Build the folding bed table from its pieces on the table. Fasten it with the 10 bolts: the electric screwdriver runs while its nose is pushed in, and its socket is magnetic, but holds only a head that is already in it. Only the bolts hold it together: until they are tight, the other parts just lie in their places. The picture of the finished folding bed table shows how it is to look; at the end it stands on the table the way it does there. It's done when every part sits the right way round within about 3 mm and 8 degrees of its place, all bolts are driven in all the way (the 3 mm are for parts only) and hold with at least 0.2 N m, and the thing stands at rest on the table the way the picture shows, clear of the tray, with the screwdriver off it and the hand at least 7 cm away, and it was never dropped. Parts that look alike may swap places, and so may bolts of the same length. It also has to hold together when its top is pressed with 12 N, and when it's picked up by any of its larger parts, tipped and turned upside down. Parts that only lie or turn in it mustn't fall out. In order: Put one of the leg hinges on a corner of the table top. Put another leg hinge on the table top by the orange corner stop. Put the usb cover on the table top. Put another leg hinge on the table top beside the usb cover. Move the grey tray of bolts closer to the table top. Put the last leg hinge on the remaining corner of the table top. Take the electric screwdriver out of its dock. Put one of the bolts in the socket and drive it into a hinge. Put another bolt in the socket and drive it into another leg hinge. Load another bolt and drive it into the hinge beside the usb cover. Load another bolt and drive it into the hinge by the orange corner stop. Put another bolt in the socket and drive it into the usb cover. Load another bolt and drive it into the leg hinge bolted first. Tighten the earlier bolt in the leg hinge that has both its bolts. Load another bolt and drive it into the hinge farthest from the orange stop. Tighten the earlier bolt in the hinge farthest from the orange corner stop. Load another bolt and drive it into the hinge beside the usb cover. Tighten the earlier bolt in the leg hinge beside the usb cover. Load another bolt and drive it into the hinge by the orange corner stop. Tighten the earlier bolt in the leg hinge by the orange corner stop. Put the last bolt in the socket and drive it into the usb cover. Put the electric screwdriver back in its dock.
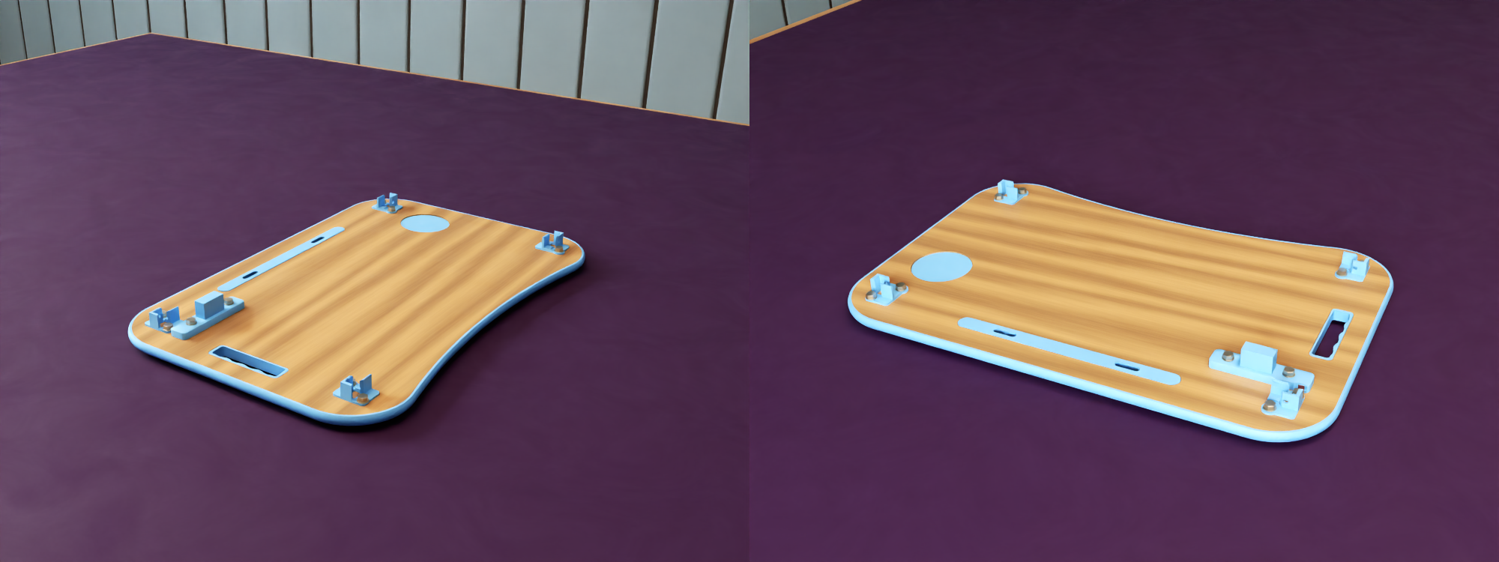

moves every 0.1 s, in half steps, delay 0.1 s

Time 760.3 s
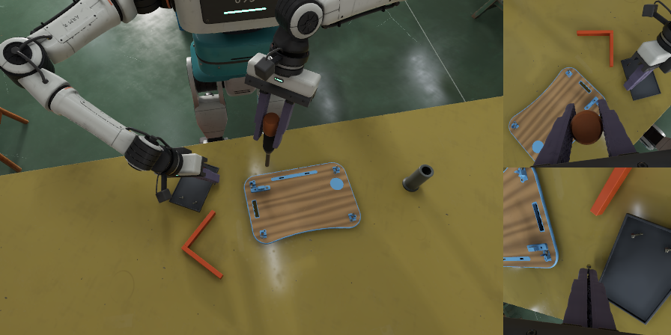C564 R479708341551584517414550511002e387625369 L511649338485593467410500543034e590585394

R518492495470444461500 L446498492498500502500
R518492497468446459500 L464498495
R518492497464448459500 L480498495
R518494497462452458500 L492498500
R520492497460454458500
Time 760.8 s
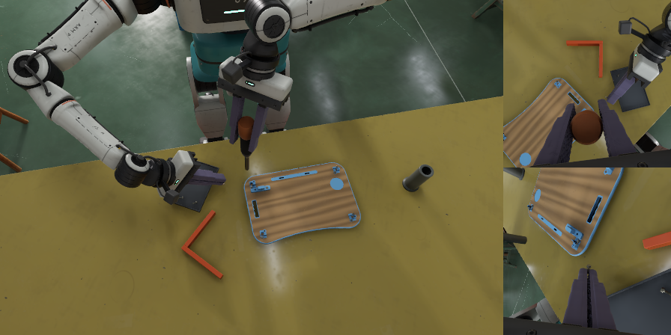C564 R484706340569568524446571454002e385636371 L500649336484593466410500543034e579583389

R520492497458456456500
R518492495456460454500
R516492495454464454500
R514490497452466454500
R516490497450468454500e516536503
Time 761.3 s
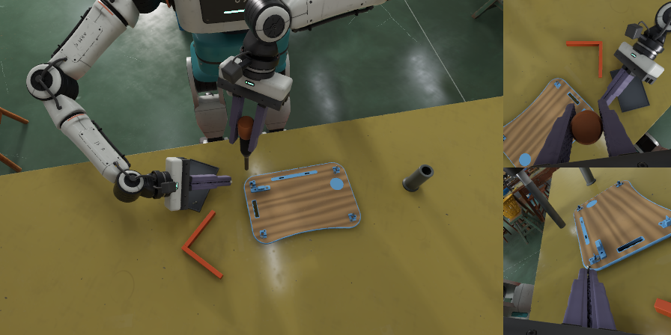C564 R489704338583547529499554416002e387648374 L500649336484593466410500543034e579583389

R516492497450472456500
R518492497452476458500
R520492499459482462500
R526492505469488471500
R532494509481492481500
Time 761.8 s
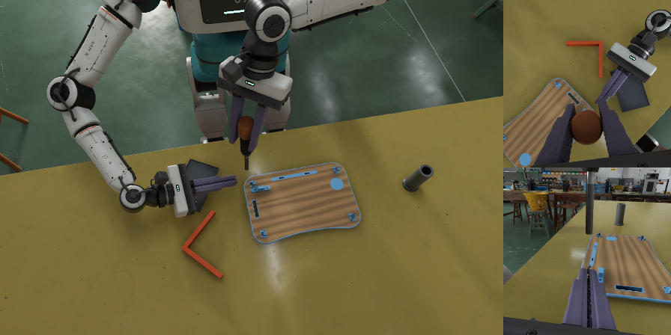C564 R494701338591526533532509406002e392658374 L500649336484593466410500543034e579584389

R534496511490496492500
R528496509
R518498507
R510500502
hold
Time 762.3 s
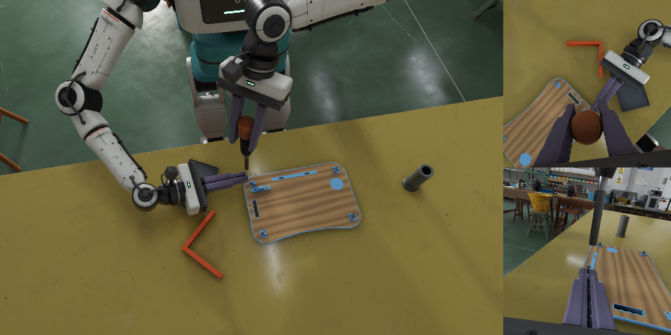C564 R500701340591523534535501406002e395661374 L500649336484593466410500543034e579584389

hold
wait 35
L500502500
L500510500500502500500
L500518500
L500522500500504500500
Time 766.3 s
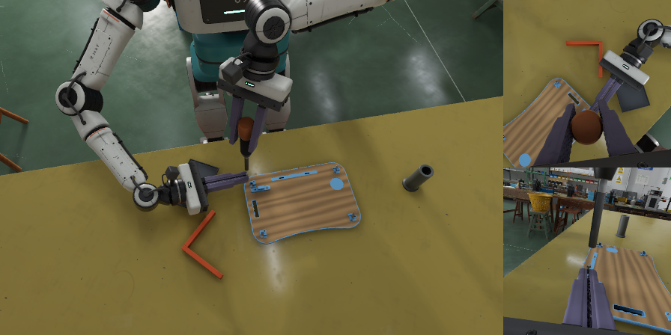C564 R501701340591523534534501406002e395661374 L500650336484593466410500544034e579584389

L500522502
L500518502500502500500
L502512500500502500500
R500498502 L502508500
L500506500
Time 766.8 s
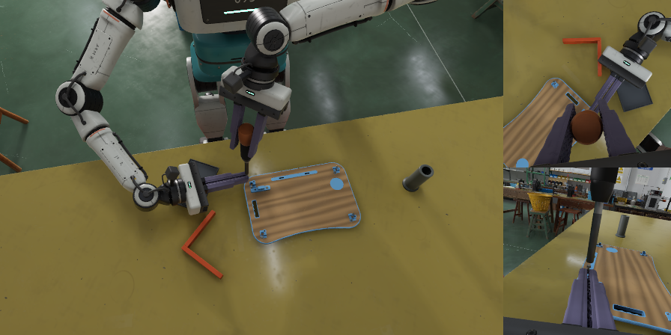C564 R501701340591523534534501406002e395661374 L500656336483593466411500546034e580587387

R500500500
L500502500
L500502500500498500500
L502500500500490500500
L504500500500478500500e482482503
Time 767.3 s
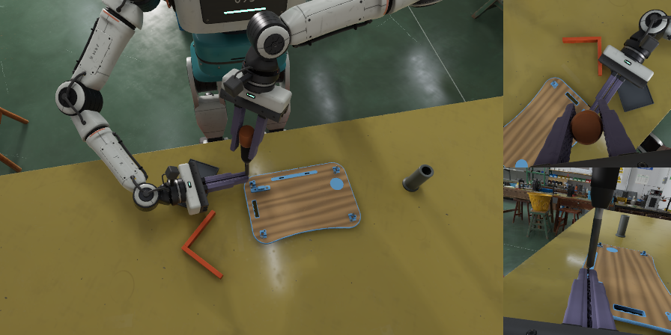C564 R501701340591523534534501406002e395661374 L500657335483593466411500545034e580587387

L504500500500468500500
L504500500500462500500
L506500500500460500500
L506500500500462500500
L506502500500462500500
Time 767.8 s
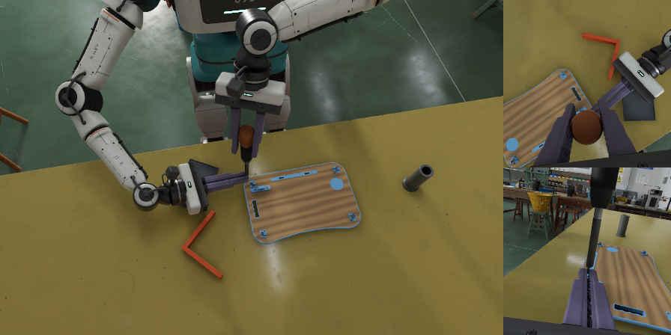C564 R501701340591523534535501406002e395661374 L501657335493593463401500517034e574582388

L506502500502462500500
L504500500500476500500
L500500500500504500500
L496500500500528500500
L496502500500536500500e524508501
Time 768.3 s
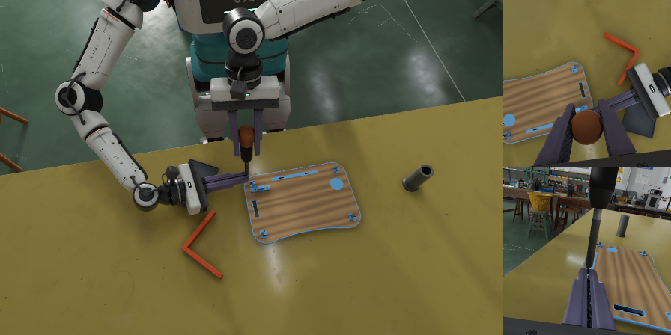C564 R501701340591523534534501406002e395661374 L502657335502593463400500495034e569581388

L494502500500536500500
L494500502500532500500
L496500502500524500500
L498500500500512500500
hold
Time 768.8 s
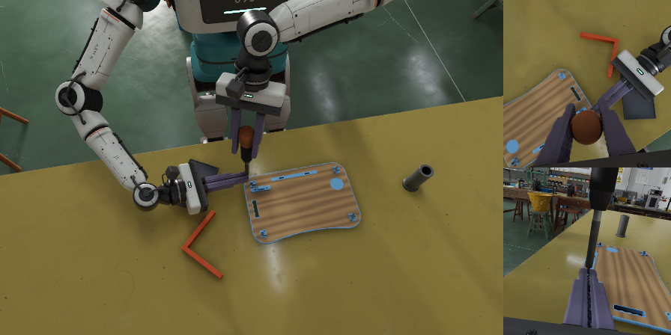C564 R501701340591523534534501406001e395661374 L501658335491593464403500525034e575584388

L500498500
hold
hold
hold
hold
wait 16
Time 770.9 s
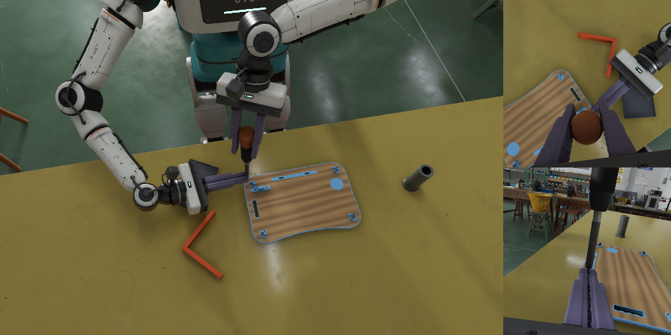C564 R501700340591523534534501406001e395661374 L501658335490593464404500526034e575584387

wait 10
R500500500498500500514
R500500500498500500508
R500500500500500500500
hold
hold
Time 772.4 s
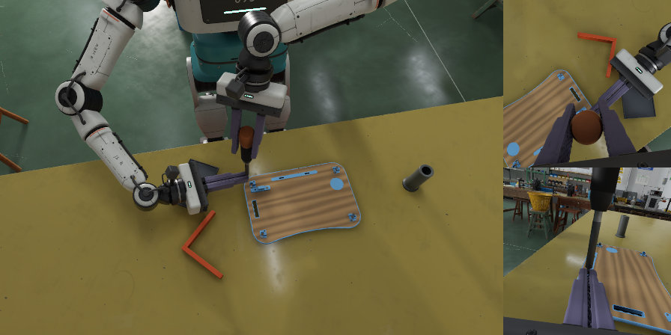C564 R501700340591523534534500406001e395661374 L501658335490593464404500526034e575584387

hold
hold
L500494502
R502502500 L500490502
R506504498498498504500 L502486502500502500500
R512508494496496508500 L504484502500506500500
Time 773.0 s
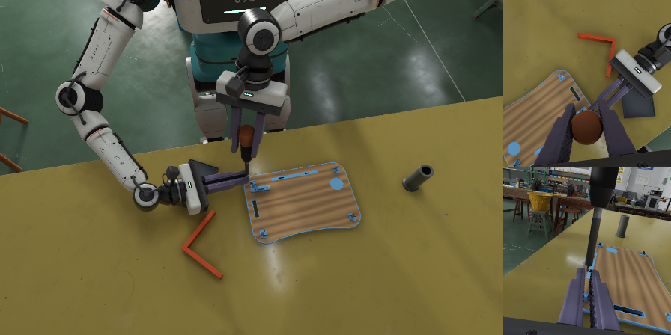C564 R501701340591524534535500406008e396662374 L501657335490593464404500527034e575584388

R525508487491494514500 L510494506500512500500
R535510483487490520500 L514512513500516500500
R545510478485486525500 L517532515500518500500
R549510476485484527500 L518542511500518500500
R549510474483484529500 L510542506502512500500
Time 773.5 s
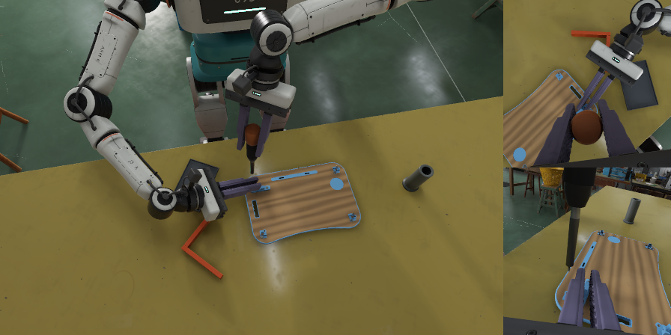C564 R510703335582542539544498410008e405657366 L504660338485593465408500539034e581586389

R547512474483484529500 L504534504
R547510474483484527500 L500524502500502500500
R547508474483484527500 L500514500
R545510476485484527500
R539512479487486524500
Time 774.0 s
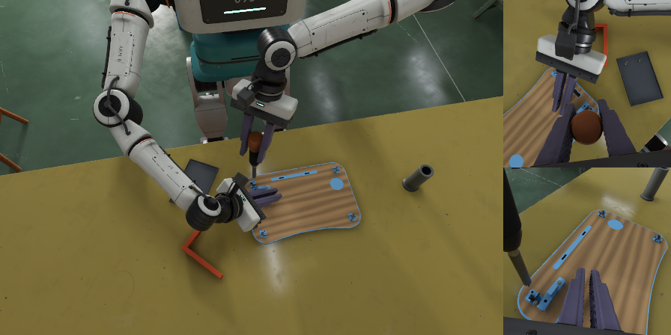C564 R523706328561567542558498419008e429647355 L505668338484593466410500543034e584590387

R529516485489488518500
R518520489494492512500
R508522494
R502522498
R500518500
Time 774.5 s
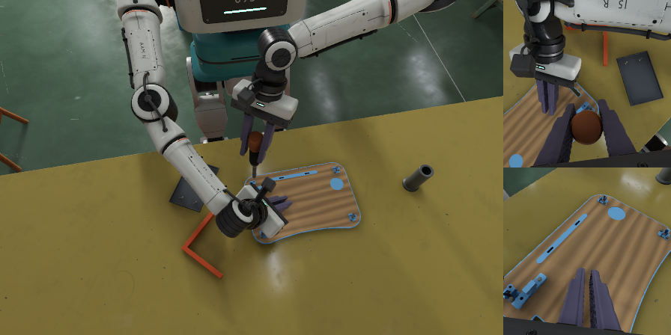C564 R529711325549576542565501424008e451643355 L505668338484593466410500543034e584590387

R502510502
R502506500
hold
R500508500 L500500500
hold
hold
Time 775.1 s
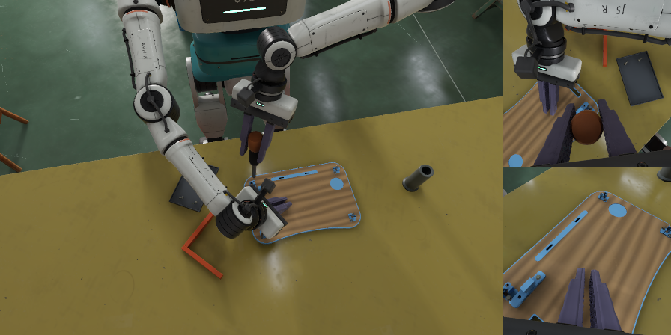C564 R529712325549576542565500424009e452644356 L505668338484593466410500543034e584590387

hold
hold
hold
hold
hold
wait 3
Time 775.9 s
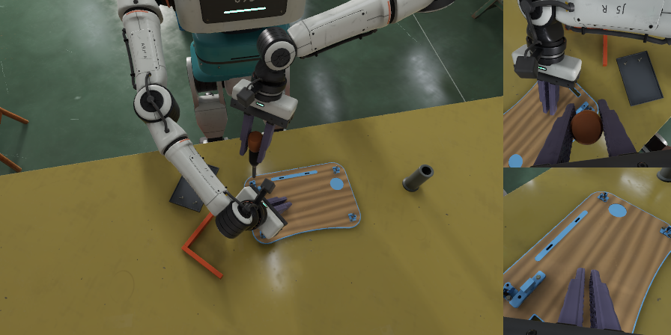C564 R529712325550576542565500424009e452645356 L505668338484593466410500543034e584590387

hold
hold
hold
hold
hold
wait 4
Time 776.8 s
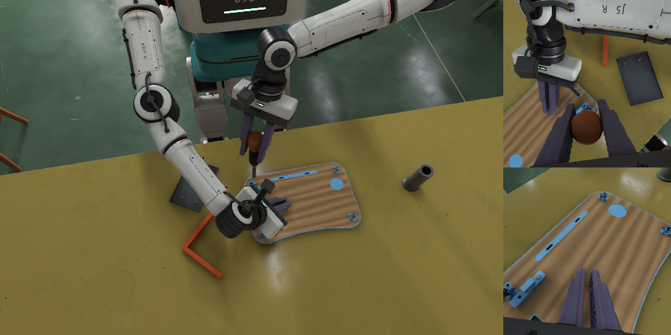C564 R529712325550576542565500424009e452645356 L505668338484593466410500543034e584590387

hold
hold
hold
hold
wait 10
L502500500
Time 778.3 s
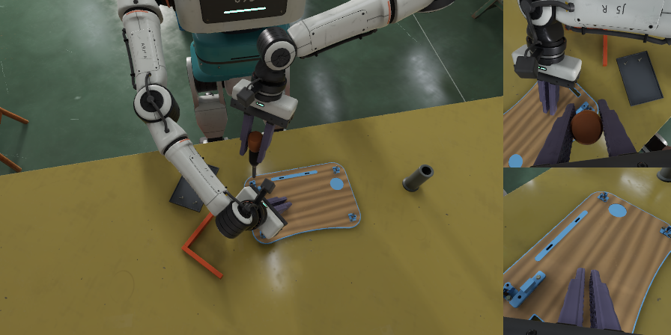C564 R529712325550576542565500424009e452645356 L505668338484593466410500543034e584590387

L500508498
L500516496e494500498
L500516498
L500512498
L500510500
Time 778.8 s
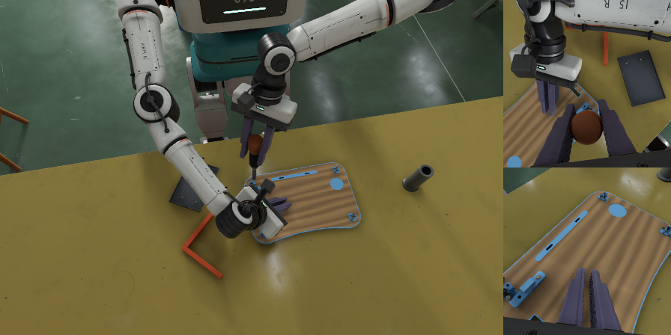C564 R529712325550576542565500424009e452645356 L505670338484593466410500543034e583590387

L502506500
L502504500
hold
hold
L500500500
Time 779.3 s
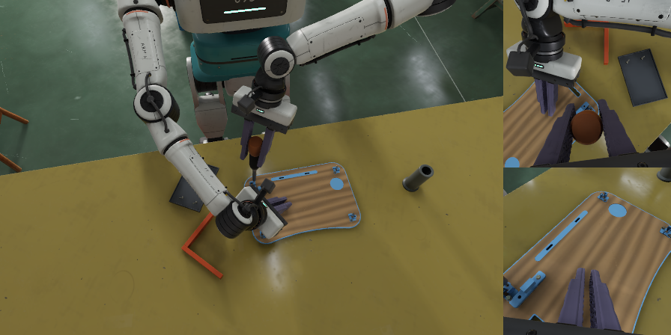C564 R529712325550576542565500424009e452645356 L505673338484593466410500543034e583591386

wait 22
L500500498
L500502498
L500504498
L500504500
L500504500
hold
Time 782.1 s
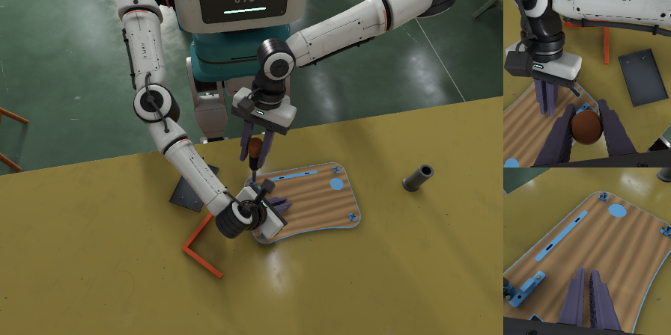C564 R529712325550576542565500424009e452645356 L505674338484593466410500543034e583592386

L500504500
hold
hold
L500500500
hold
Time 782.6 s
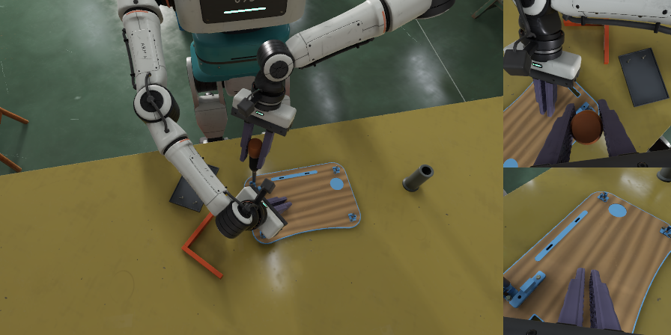C564 R529712325550576542565500424009e452645356 L505674338484593466410500543034e583592386

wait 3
L500500500
L500502500
L500504500
L500508500
L500510500
L500510500
L500510500
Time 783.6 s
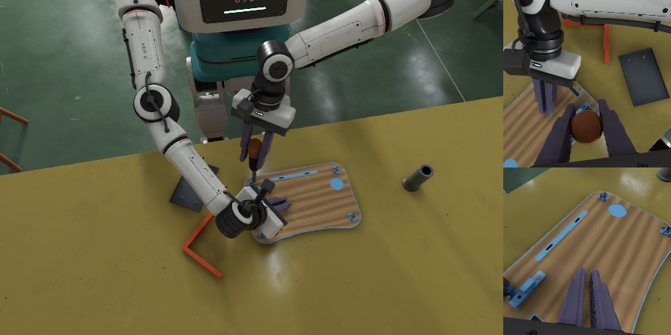C564 R529712325550576542565500424009e452645356 L505675338484593466410500543034e583592385

hold
hold
hold
L500510498
hold
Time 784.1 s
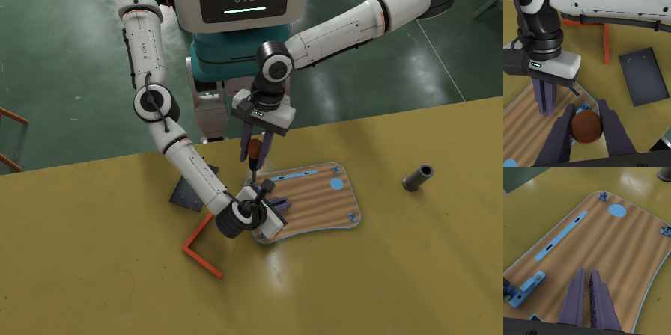C564 R529712325550576542565500424009e452645356 L505675338484593466410500543034e582593385

hold
L502508500
hold
hold
hold
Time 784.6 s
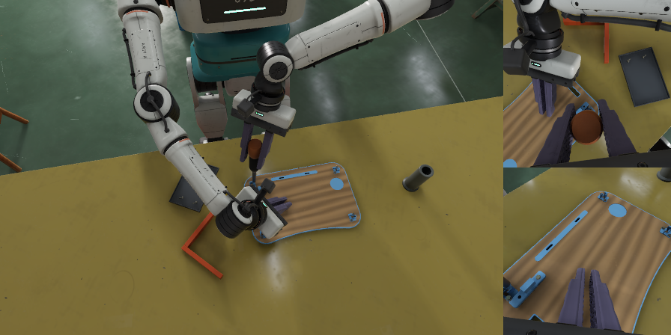C564 R529712325550576542565500424009e452645356 L505675338484593466410500543034e583593385

L500510500
hold
hold
hold
hold
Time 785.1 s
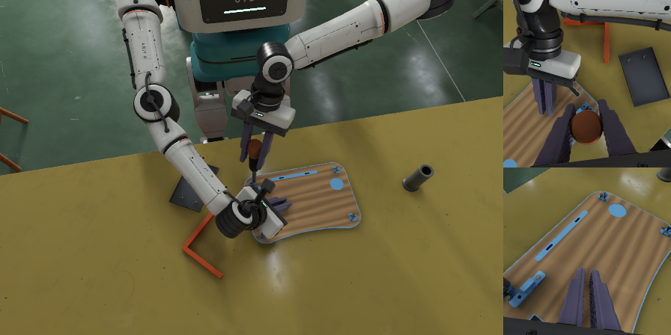C564 R529712325550576542565500424009e452645356 L505676338484593466410500543034e583593385

hold
L502510500
hold
hold
hold
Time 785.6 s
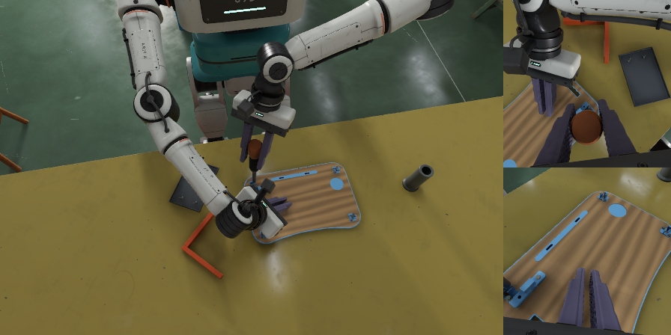C564 R529712325550576542565500424009e452645356 L505676338484593466410500543034e583593385

hold
L500510500
hold
hold
hold
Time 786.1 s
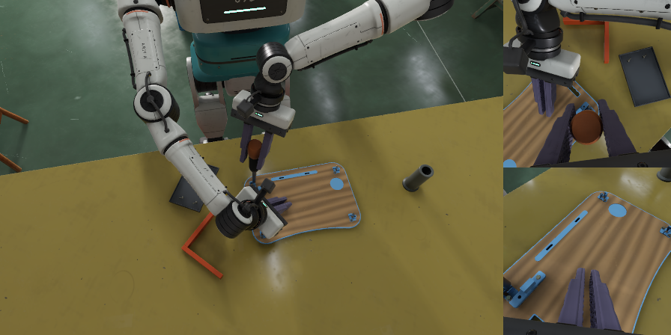C564 R529712325550576542565500424009e452645356 L505676338484593466410500543034e582593385

hold
hold
hold
hold
hold
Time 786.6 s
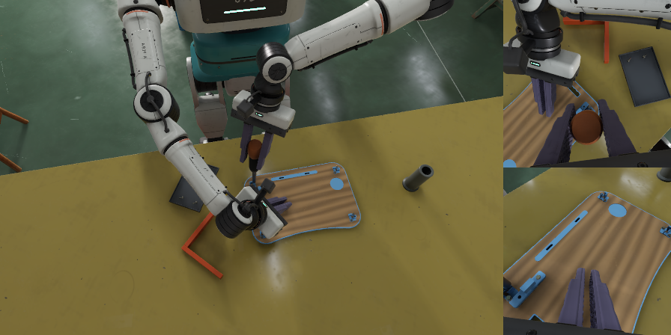C564 R529712325550576542565500424009e452645356 L505676338484593466410500543034e582593385

L500510500
hold
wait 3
L502506500
L502502500
L502498500
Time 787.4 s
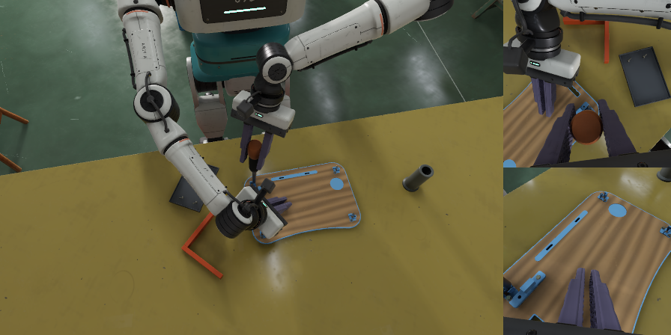C564 R529712325550576542565500424009e452645356 L505676338484593466410500543034e582593385

hold
hold
L500502498
hold
hold
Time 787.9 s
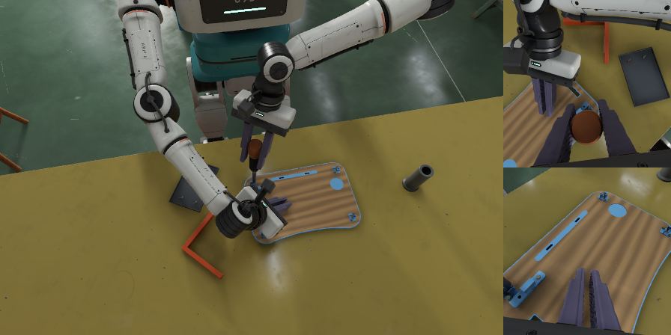C564 R529712325550576542565500424009e452645356 L505676338484593466410500543034e583593385

L500502500
hold
hold
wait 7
L500498500
L500492500
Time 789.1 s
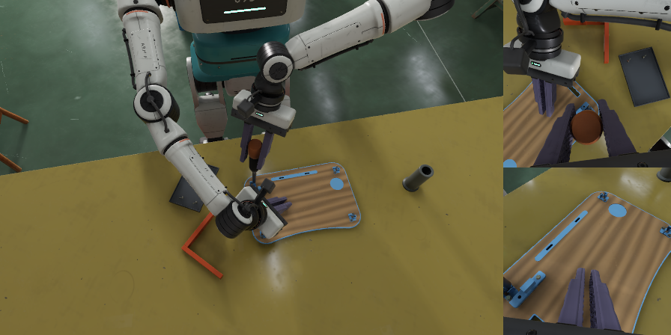C564 R529712325550576542565500424009e452645356 L505676338484593466410500543034e583593385

L500484498
L500476498
L498478496
L498488490
L495492484
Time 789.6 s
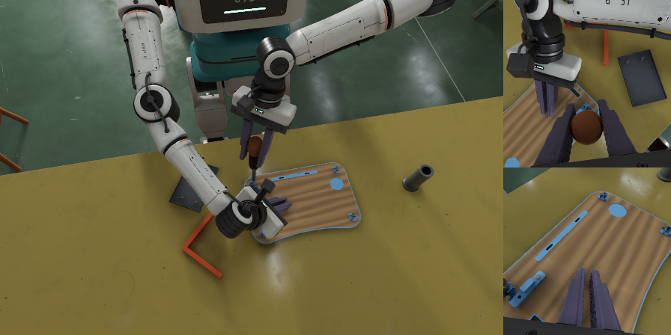C564 R529712325550576542565500424009e452645356 L505672337484593466410500543034e583592386

L493496480
L495500482
L497502486
L496502492
L498504498
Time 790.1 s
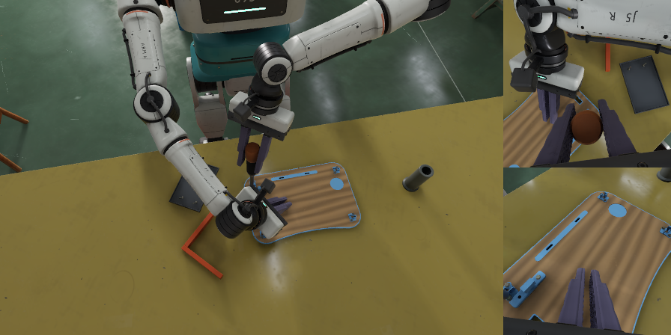C564 R529712325550576542565500424009e452645356 L503672333484593466410500543034e581593385

hold
L502502500
hold
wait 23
L500502500
L500504500
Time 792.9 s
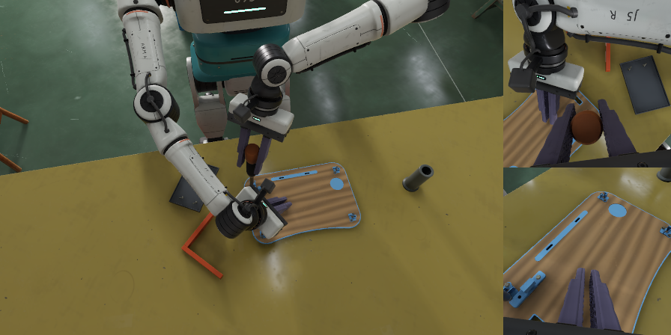C564 R529712325550576542565500424009e452645356 L503672333484593466410500543034e581593384

L500504500
L500504500
L500504500
hold
hold
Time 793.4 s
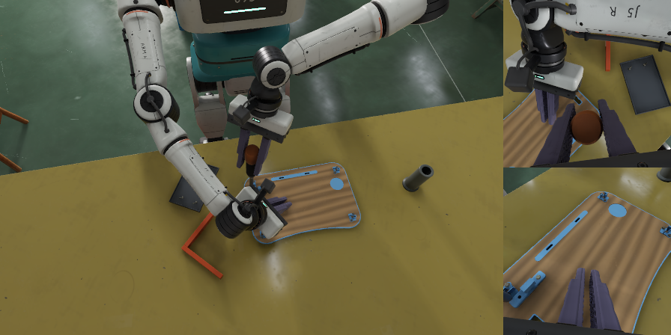C564 R529712325550576542565500424009e452645356 L503674333484593466410500543034e580594384

L502500502
L502502502
L500502500
L500502500
hold
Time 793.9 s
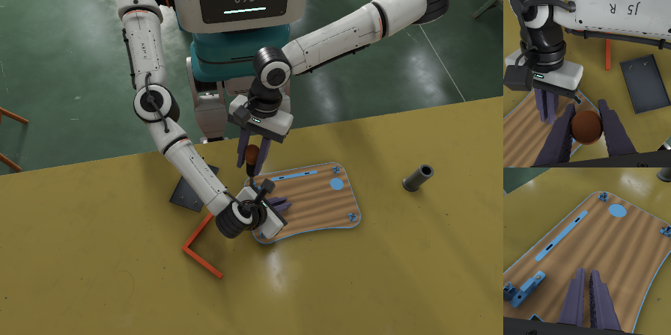C564 R529712325550576542565500424009e452645356 L503674333484593466410500543034e581594384

hold
hold
hold
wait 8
L500502500
L500508500
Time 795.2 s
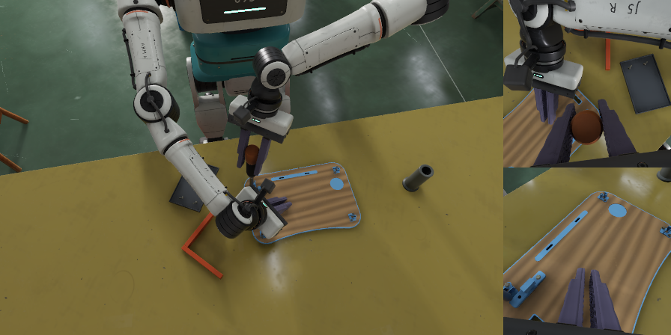C564 R529712325550576542565500424009e452645356 L503675333484593466410500543034e581594384

L500512500
L500512500
L502512500
L502510500
L502510500
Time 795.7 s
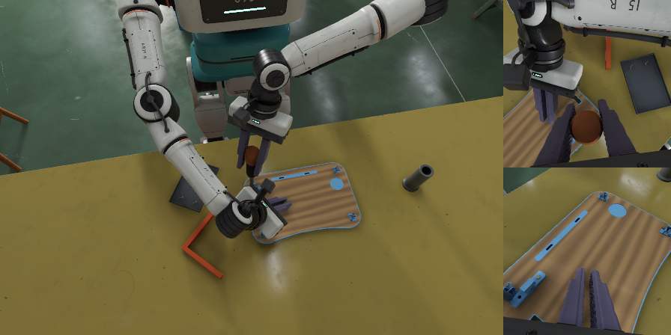C564 R529712325550576542565500424009e452645356 L503676333484593466410500543034e580595384

L500510500
hold
hold
hold
hold
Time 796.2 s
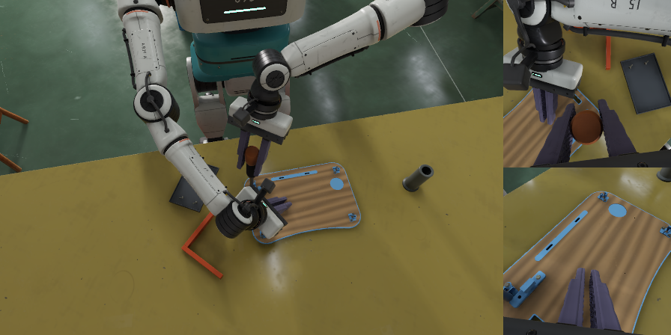C564 R529712325550576542565500424009e452645356 L503676333484593466410500543034e580595383

L502510498
hold
hold
L500508500
hold
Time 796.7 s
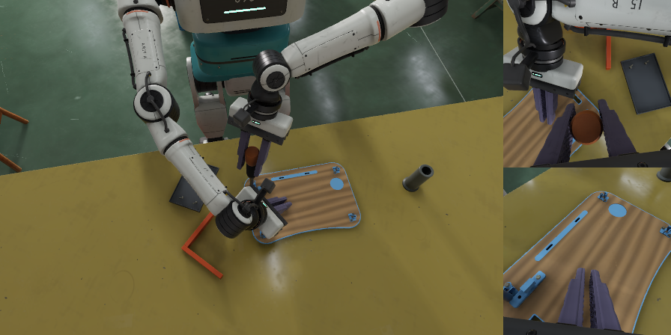C564 R529712325550576542565500424009e452645356 L503676333484593466410500543034e580595383

hold
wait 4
L500504500
L500498500
L500498500
hold
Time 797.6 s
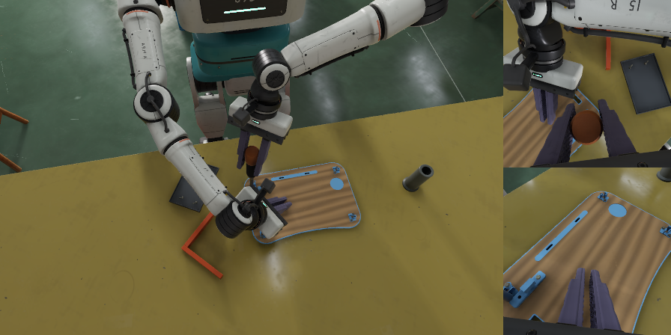C564 R529712325550576542565500424009e452645356 L503676333484593466410500543034e580595384

hold
hold
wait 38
L502500498
L502496498
L502492498e498490504
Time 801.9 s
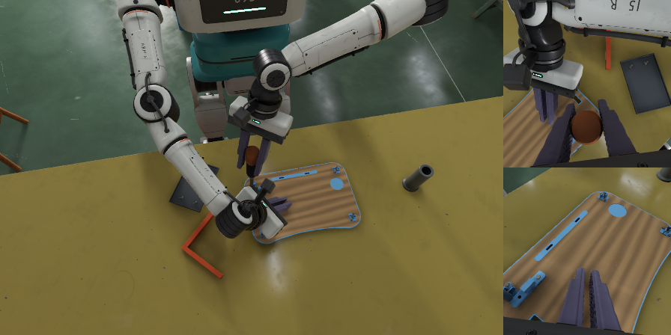C564 R529712325550576542565500424009e452645356 L503676333484593466410500543034e581595384

L500484500
L500474500500500498500
L500468500
L500462500
R500506500 L502452502
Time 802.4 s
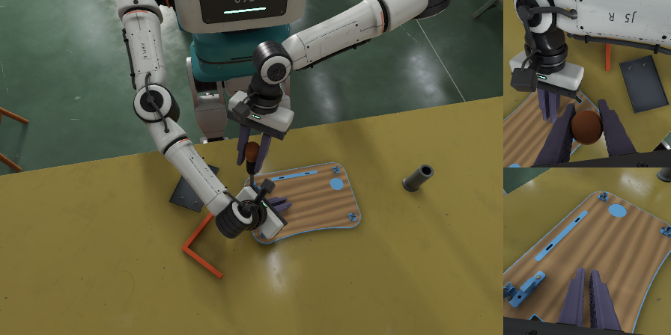C564 R529712325550576542565500424009e452645356 L503670334484593466410500543034e580592385

R500500500 L506440506
R500492500 L508432508
R496478500498502502500 L510432510
R488466502498504504500 L512442512
R470468501500506512500 L510458510
